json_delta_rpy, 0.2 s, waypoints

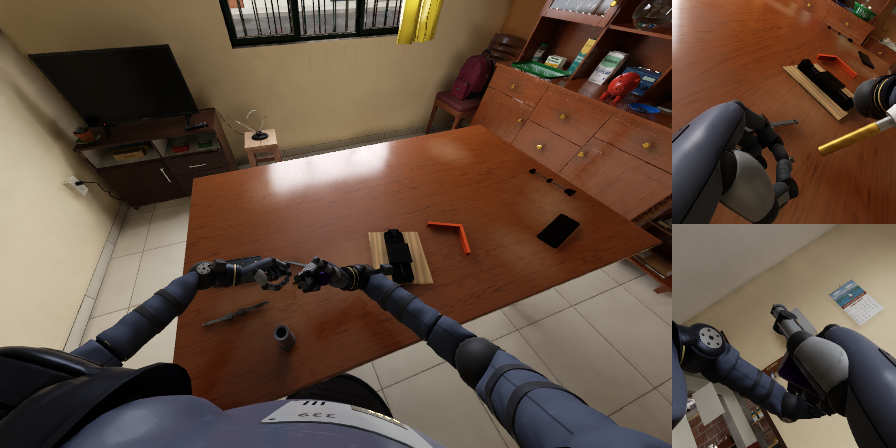R 296 105 244, -90 34 27, 43 66 62, 0, tips 65 96 78, 22 42 85, 5 39 79, -11 37 75, -29 43 74. L 388 199 76, -26 -83 -49, -96 28 3, 0, tips 19 -41 106, 19 -54 107, 7 -45 63, -10 -43 56, -22 -42 51. Base. Head 9 50. Camera 126 13 696, 63 10 -77, 16 -99 0

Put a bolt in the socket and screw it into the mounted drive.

{"right": {"position": {"x": -0.3, "y": 0.1, "z": -0.9}, "rotation": {"roll": -0.4, "pitch": 0.1, "yaw": -0.4}, "thumb": {"thumb_x": -0.3, "thumb_y": -0.9, "thumb_z": 1.5}, "index": {"index_x": 0.5, "index_y": -0.5, "index_z": -6.7}, "middle": {"middle_x": 0.0, "middle_y": 0.7, "middle_z": -6.5}, "ring": {"ring_x": -0.1, "ring_y": 1.1, "ring_z": -4.3}, "little": {"little_x": -0.1, "little_y": 1.0, "little_z": -0.6}}, "left": {"position": {"x": -7.1, "y": -18.7, "z": 1.8}, "rotation": {"roll": -4.9, "pitch": 1.6, "yaw": -9.0}, "grip": 0.01, "thumb": {"thumb_x": 0.3, "thumb_y": -5.0, "thumb_z": -3.0}, "index": {"index_x": 1.1, "index_y": 4.5, "index_z": -2.7}, "middle": {"middle_x": 0.0, "middle_y": 0.8, "middle_z": 0.7}, "ring": {"ring_x": 0.1, "ring_y": 0.4, "ring_z": -0.1}, "little": {"little_x": 0.4, "little_y": 0.0, "little_z": 0.0}}, "base": {"forward": 0.1, "left": 0.0, "turn_left": 0.0}, "head": {"pan": -0.1, "tilt": 0.0}}
